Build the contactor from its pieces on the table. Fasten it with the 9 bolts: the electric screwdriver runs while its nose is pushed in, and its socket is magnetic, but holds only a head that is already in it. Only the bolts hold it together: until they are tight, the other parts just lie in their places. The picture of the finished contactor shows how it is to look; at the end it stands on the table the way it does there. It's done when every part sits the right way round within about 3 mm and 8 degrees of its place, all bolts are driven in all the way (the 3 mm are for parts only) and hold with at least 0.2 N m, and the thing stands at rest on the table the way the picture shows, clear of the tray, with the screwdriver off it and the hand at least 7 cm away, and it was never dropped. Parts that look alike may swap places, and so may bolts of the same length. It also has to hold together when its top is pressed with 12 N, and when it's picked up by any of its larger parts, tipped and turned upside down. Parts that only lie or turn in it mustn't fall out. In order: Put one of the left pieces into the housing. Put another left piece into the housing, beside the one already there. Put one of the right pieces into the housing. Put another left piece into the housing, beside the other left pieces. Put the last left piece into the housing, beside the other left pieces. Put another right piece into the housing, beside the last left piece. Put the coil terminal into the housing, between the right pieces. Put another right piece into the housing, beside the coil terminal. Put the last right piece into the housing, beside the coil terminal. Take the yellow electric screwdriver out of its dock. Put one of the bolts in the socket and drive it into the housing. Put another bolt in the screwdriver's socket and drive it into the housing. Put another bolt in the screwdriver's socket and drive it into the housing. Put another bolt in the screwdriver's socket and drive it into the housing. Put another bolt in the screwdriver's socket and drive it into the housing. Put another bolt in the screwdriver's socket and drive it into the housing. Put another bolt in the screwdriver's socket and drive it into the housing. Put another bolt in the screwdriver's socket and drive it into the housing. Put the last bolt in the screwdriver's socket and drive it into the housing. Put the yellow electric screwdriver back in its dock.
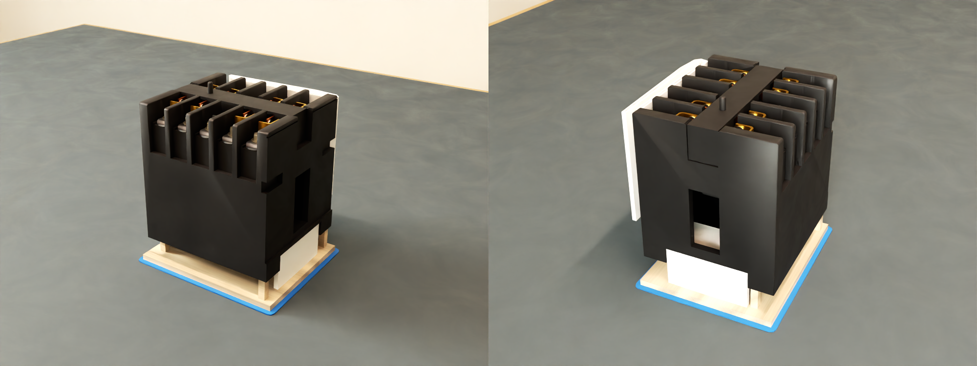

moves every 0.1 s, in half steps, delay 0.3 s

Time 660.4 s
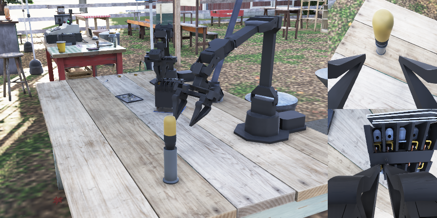C518 R496592645502599489595495470007 L518588489464585462425497566062

hold
hold
hold
hold
hold
hold
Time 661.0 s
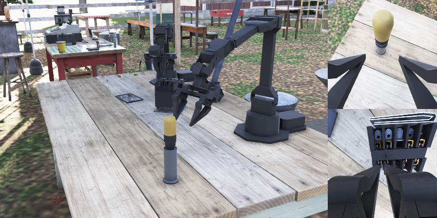C518 R496589644502599488595494470007 L518588489464585462425497566062

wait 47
R495478497496500499500
hold
hold
hold
R496478495
hold
hold
hold
hold
hold
hold
hold
hold
hold
hold
hold
hold
hold
hold
hold
hold
hold
hold
hold
hold
hold
R496478495494502500500
R492472496
R482468498494508500500
R458464500495522497500
R425464504495538497504
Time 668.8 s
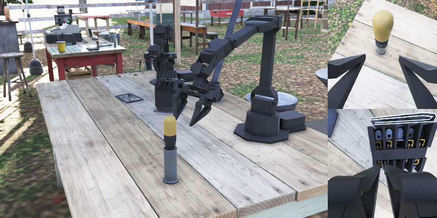C518 R496588645502599489595495470007 L518588489464585462425497566062

R391466514494556496500
R366470522494570496505
R356476530494578494500
R355472538492580494500
R358472543491580497500
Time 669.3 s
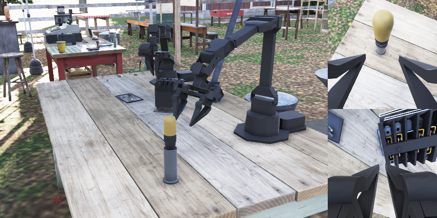C518 R483588646501599489584493447014 L518588489464585462425497566062

R363474550491580497504
R369474555491580497500
R371472561491582497503
R371474567491582497500
R372476573492582496500
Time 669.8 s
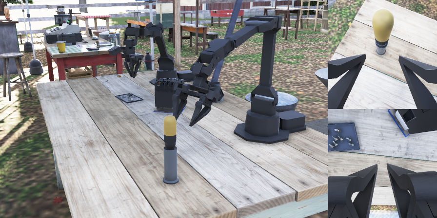C518 R456591654499599490543491410018 L518588489464585462425497566062

R376480578492582496500
R382480582491582499505
R386482589491582499500
R392482593491582499500
R395482601491584499500
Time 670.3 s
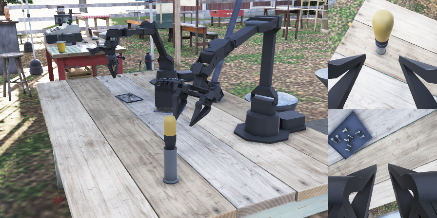C518 R432594667498600491487491401026 L518588489464585462425497566062

R397484607491584499505
R404484615490586501500
R411484619490586501503
R419484624492586501500
R424484625492586501500
